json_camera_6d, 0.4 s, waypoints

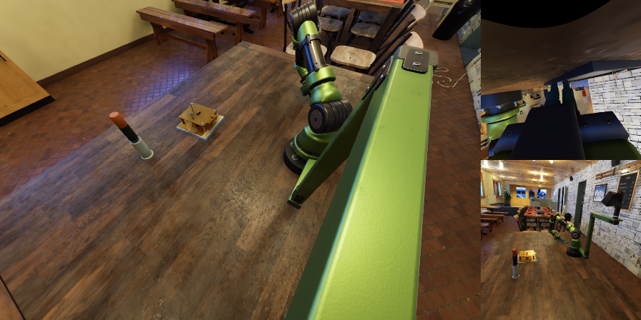R 397 -275 796, 46 89 5, 84 -45 30, 11. Camera 534, 0 -55 -83
{"arm": {"position": [0.397, -0.275, 0.796], "rotation": [-0.285, 0.098, 0.953, 0.840, -0.454, 0.298], "gripper": 0.011}}

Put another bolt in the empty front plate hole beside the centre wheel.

{"arm": {"position": [0.397, -0.275, 0.796], "rotation": [-0.292, 0.095, 0.952, 0.835, -0.459, 0.302], "gripper": 0.000}}
